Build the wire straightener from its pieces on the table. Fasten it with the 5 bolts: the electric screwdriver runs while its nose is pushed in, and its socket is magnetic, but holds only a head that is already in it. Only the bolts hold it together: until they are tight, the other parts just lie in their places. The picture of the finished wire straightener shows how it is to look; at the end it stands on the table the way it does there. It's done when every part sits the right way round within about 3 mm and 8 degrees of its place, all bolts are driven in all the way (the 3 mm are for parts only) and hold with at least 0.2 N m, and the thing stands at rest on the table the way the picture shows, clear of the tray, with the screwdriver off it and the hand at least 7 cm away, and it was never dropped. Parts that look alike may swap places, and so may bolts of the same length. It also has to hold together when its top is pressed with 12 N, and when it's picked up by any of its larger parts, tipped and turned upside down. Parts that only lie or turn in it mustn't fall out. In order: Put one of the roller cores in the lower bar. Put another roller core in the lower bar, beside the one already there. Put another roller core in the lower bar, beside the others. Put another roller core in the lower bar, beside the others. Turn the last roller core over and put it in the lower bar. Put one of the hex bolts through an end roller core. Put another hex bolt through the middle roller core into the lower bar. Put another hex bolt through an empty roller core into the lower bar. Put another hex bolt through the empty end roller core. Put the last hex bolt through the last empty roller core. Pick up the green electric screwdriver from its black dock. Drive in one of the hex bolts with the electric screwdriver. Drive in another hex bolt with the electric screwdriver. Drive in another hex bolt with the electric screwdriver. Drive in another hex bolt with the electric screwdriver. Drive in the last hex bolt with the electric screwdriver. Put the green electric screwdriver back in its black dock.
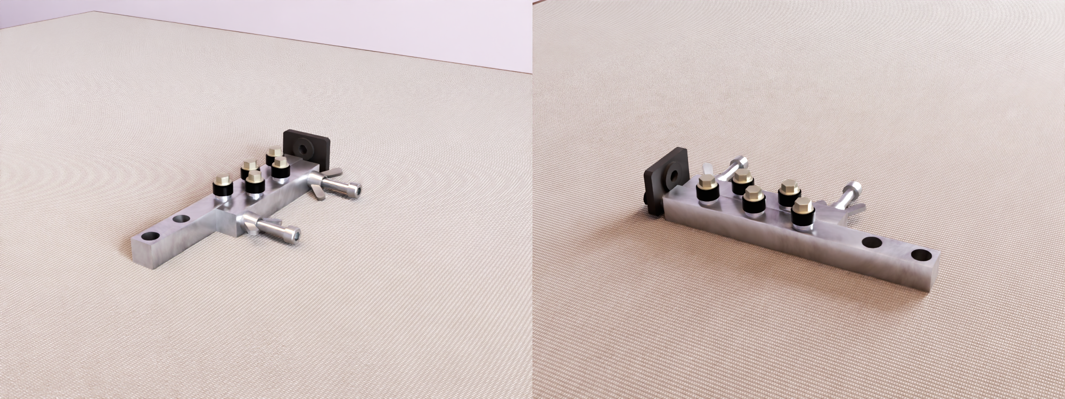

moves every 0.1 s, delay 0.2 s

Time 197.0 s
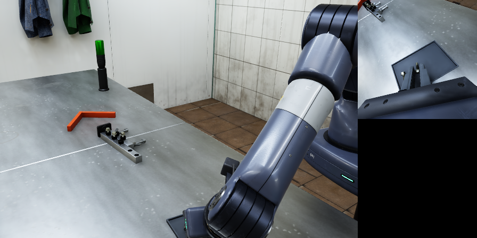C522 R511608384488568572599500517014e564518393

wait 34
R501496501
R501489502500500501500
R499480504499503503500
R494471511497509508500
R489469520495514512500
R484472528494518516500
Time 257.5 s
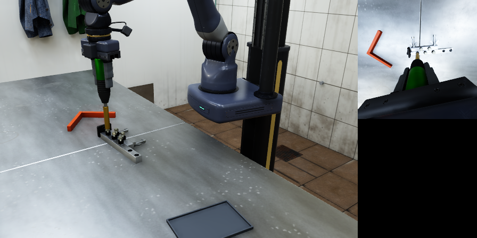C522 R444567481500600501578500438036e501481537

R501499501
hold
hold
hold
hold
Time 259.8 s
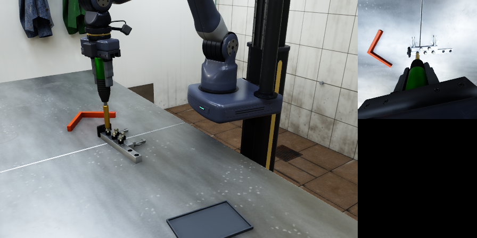C522 R444566481500600501581500441036e501480537

R494496504500475500500
R496497503500481500500
R497498503500487500500
R499498502500493500500
hold
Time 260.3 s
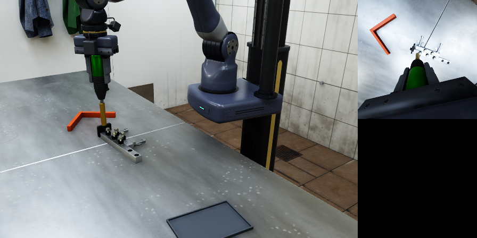C522 R441564482500600501598500479036e500481538

hold
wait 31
R501498501
R503499500
R506499499
R507499499
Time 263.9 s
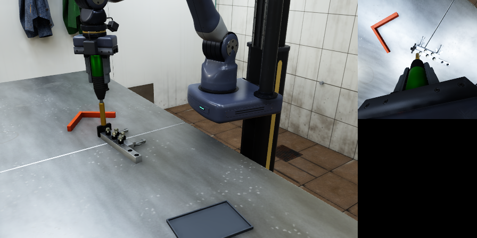C522 R441564483500600501599500483036e500481538

R507499499
R505500499
R504500499
R503500500
hold
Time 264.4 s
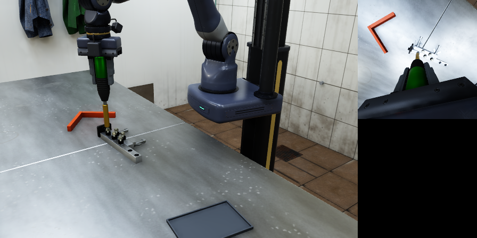C522 R444565481500600501599500483036e501480538

hold
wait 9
R500499501
hold
R501499501
R501499501
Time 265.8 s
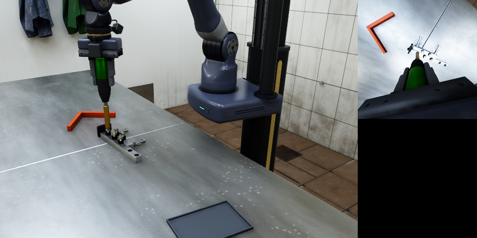C522 R444566481500600501599500483036e501480537

hold
R500499501
R500500501
hold
hold
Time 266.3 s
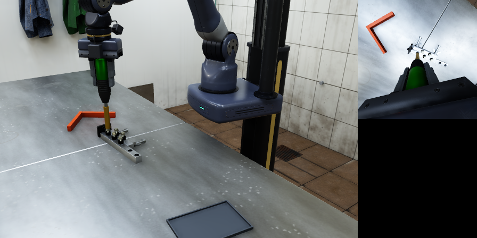C522 R444566481500600501599500483036e501480537

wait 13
R501498501
R501495501500501500500
R501494499500510500500
R502494497500521500500
R503496496500527500500
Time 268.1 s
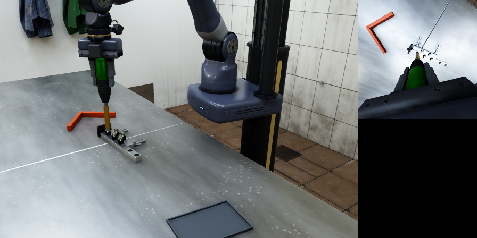C522 R444566481500600501598500481036e501480537

R503496496500529500500
R503497496500527500500
R503497496500525500500
R502498498500519500500
R502498499500513500500
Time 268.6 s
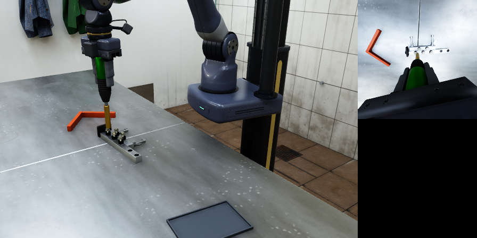C522 R446565478501600501577500436036e501481536

hold
R501497501500502500500
hold
R500498501
R500498501
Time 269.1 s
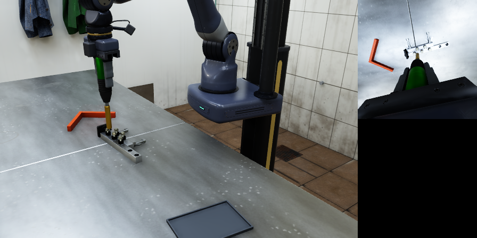C522 R446565477501600502565501424036e501481535

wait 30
R500498502
R499498504
R497499506
R497499507
R498499506
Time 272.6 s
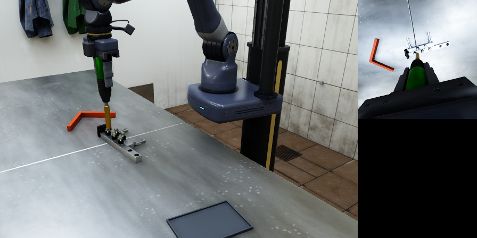C522 R445565478501600502566501425036e501481535

R499499505
R499499504
hold
R500499502
hold
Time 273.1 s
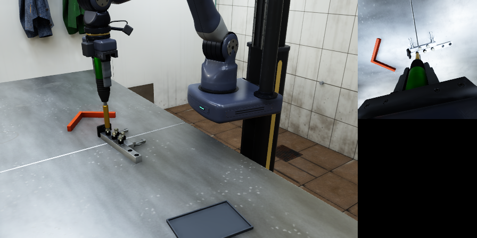C522 R444565480501600502566501424036e501481536

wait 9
R501499501
hold
R500499501
R500499501
hold
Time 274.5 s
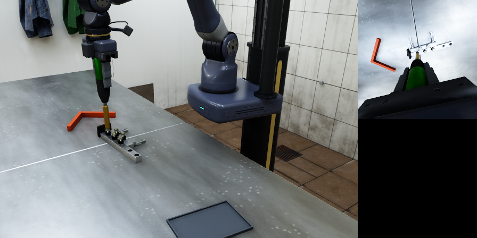C522 R444566480501600502566501424036e501481536

R501499501
R501500501
hold
hold
hold
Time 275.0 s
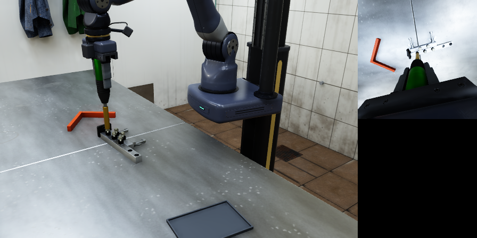C522 R444567480501600502566501424036e501481536

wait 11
R500498501
R500496501
R502494500499496500500
R505494499499486500500
R507495498500479500500
R507496498500477500500
R506496499499479500500
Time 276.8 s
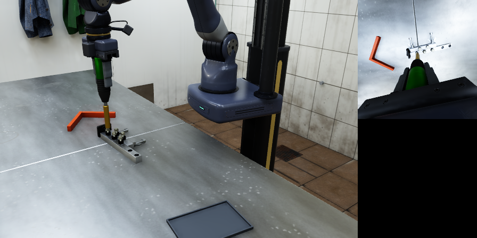C522 R445565480501600501572500431036e501481537

R505497500499484500500
R503498500500490500500
R502498500500496500500
hold
hold
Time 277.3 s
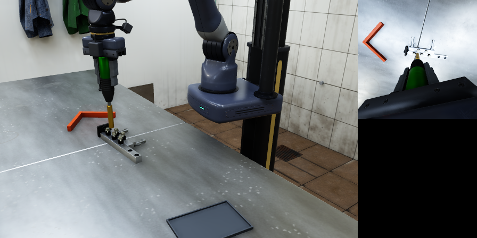C522 R448565479501600501591500458036e503480537

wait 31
R499498502
R497498504
R495499505
R493499506
R494499505
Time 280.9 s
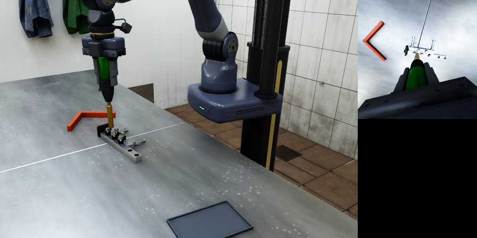C522 R447565479501600501591500459036e502480537

R496499504
R498500503
R498499502
hold
hold
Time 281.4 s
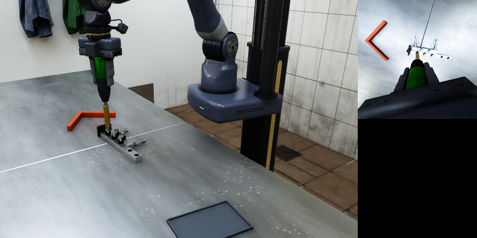C522 R444565481501600501591500459036e501481537

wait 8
R501499502
hold
R501499501
R500500501
hold
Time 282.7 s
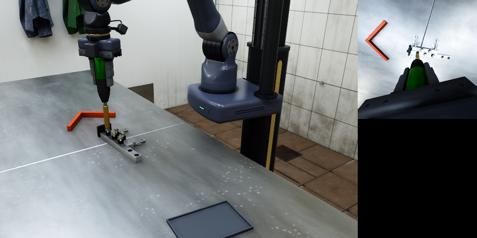C522 R444566481501600501591500459036e501481537

R501500502
hold
R501499501
R500500501
hold
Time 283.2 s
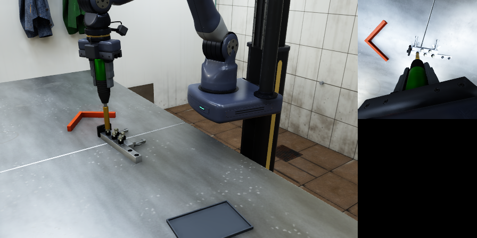C522 R444567481501600501591500459036e501481537

R501499502
R501499502
R501500501
hold
R501500502
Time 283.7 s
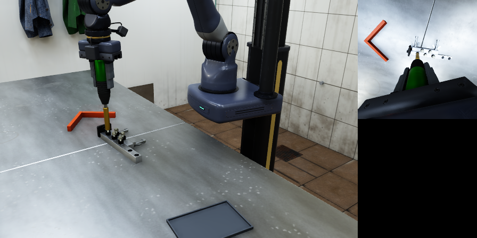C522 R444568481501600501591500459036e501481537

hold
hold
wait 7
R501500501
R501499499
hold
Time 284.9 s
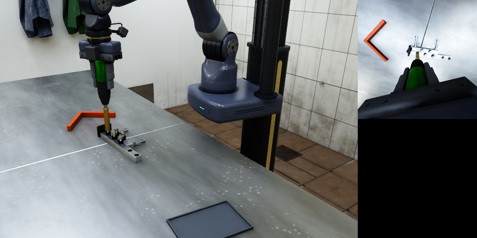C522 R444568481501600500591500459036e501481537

R501499501
R501499503
R500499503
R498499502
R498499501
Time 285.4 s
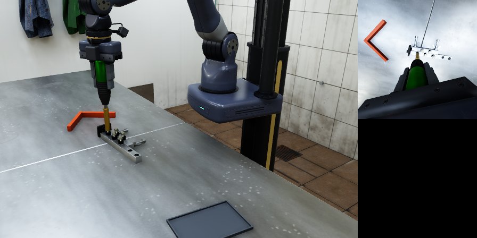C522 R444568481500600501591500459036e501481537

R499499500
R500500499
R501500500
R502500501
hold
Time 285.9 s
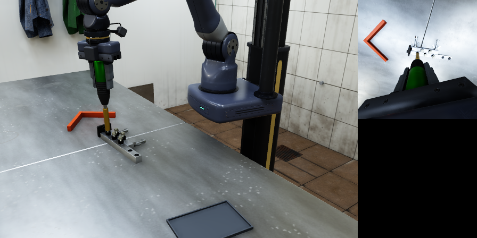C522 R444568481501600501591499459036e500482536

R501500502
hold
hold
R500502501
R500503501
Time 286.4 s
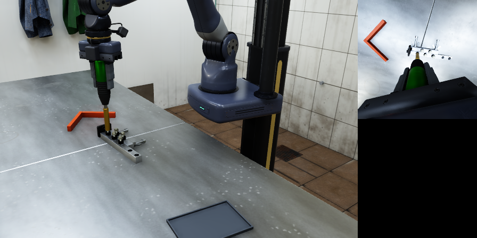C522 R444568481500600501591500459036e501481537

R500504501
R500504501
R500504501
R500504501
hold
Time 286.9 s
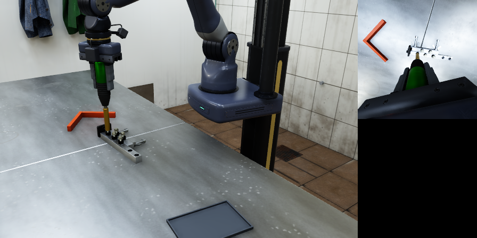C522 R444569481501600501591500459036e500481536

hold
hold
hold
hold
hold
